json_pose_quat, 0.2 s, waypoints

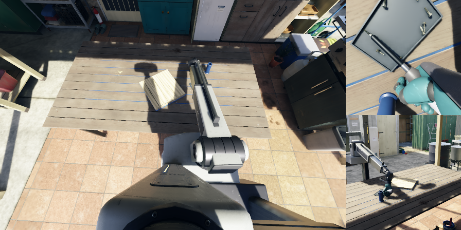R 784 -81 23, 48 -79 -38, -3 41 -91, 0, tips 35 65 102, 19 32 74, 5 29 74, -8 26 69, -19 27 70. Base. Camera 10 173 884, 36 1 -93, 3 -100 0
{"arm": {"position": [0.784, -0.081, 0.023], "rotation": [0.200, -0.149, 0.817, -0.521], "gripper": 0.000, "thumb": [0.035, 0.065, 0.102], "index": [0.019, 0.032, 0.074], "middle": [0.005, 0.029, 0.074], "ring": [-0.008, 0.026, 0.069], "little": [-0.019, 0.027, 0.070]}, "base": [0.000, 0.000, 0.000]}

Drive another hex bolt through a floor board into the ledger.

{"arm": {"position": [0.784, -0.081, 0.024], "rotation": [0.203, -0.147, 0.817, -0.519], "thumb": [0.033, 0.068, 0.100], "index": [0.020, 0.032, 0.074], "ring": [-0.008, 0.029, 0.053], "little": [-0.018, 0.027, 0.048]}}
